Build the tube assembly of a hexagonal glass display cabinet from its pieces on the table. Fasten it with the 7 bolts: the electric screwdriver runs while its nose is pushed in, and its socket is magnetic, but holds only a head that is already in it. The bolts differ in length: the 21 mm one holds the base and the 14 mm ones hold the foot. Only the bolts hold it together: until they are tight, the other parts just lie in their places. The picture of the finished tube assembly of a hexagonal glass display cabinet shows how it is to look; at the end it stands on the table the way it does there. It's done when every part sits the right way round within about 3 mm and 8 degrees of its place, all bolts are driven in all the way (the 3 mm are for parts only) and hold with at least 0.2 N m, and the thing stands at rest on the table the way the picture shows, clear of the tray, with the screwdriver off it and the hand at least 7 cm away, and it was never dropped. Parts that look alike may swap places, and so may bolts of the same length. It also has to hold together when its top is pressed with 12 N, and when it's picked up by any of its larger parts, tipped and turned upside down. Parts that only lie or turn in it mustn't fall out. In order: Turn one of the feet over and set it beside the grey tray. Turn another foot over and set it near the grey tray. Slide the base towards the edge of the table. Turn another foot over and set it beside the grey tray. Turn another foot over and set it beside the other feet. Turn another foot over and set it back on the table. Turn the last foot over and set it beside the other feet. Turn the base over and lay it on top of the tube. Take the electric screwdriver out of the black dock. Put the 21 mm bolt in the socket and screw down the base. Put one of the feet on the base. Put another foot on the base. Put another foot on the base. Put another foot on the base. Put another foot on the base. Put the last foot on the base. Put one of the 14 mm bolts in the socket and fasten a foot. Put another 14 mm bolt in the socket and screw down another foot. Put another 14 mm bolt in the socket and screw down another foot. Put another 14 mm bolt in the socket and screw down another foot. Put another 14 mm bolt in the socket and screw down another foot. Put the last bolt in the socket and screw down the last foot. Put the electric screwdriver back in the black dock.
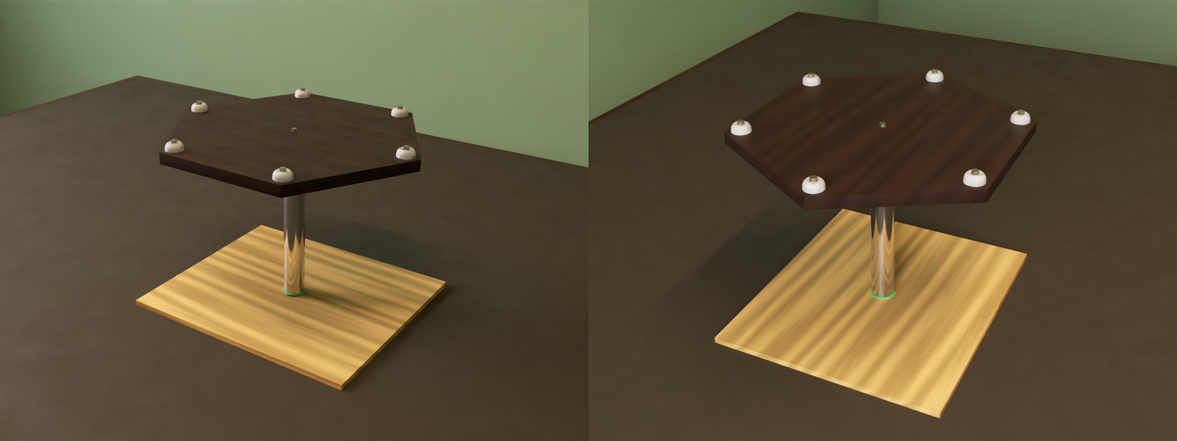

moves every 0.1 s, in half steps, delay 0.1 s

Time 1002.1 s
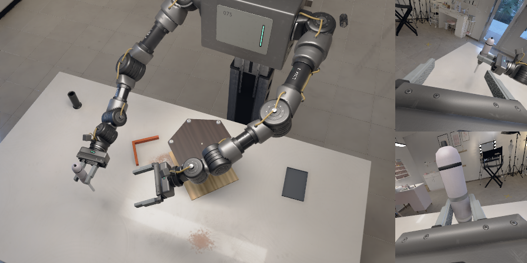C556 R381782390470501405404499530034e420761511 L436761372405530488487500599110e557723414

R446498570497510500500 L436498552499510498500 B500500445
R456498564498510501500 L448498547500510500500 B500500437
R468494556500508500500 L461498541500508500500 B500500432
R478494549500506500500 L467500558501510502500 B500500427
R484496541500506500500 L465506641507528499500 B500500425
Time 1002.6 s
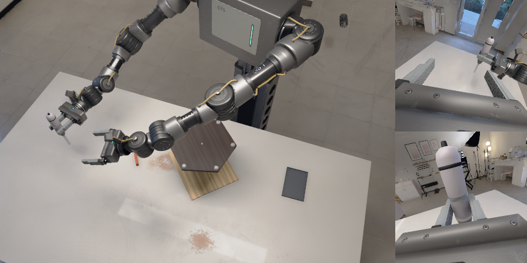C556 R346782444445501416416500555034e414761554 L393762411406530515516500599110e515724432

R490496532 L486500568503512500500 B500500424
R497496518498502501500 L498494510 B500500425
R504496502 L504496486498498501500 B500500428
R511494478 L514504540504512499500 B500500434
R509494467500496500500 L499494403496482501500 B500500442
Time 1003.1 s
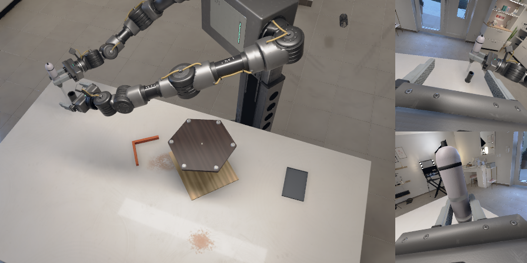C556 R326782514422501438438500578034e425761597 L363762476418530549551498586110e483725457

R504496458500494500500 L493492370494474502500 B500500450
R503498443500492500500 L501492383497478503500 B500500459
R504498425501492502500 L518500437501490502500 B501500469
R504496419500492500500 L521496424500490500500 B501500483
R502496413500490500500 L524498421500490500500 B500500494
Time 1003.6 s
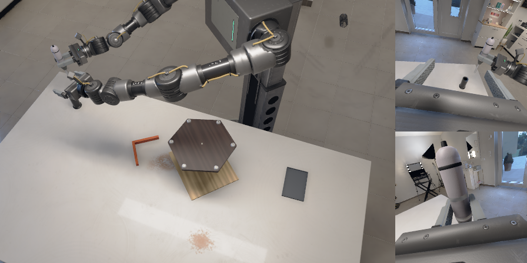C556 R325782542415500448448500585034e435761610 L353762492421530553556500583110e471724453

R505496417500490500500 L524498424500490500500
R506496434501492502500 L519498441501492502500
R504496461 L511496466
R502498483500498500500 L506498485500498500500
hold
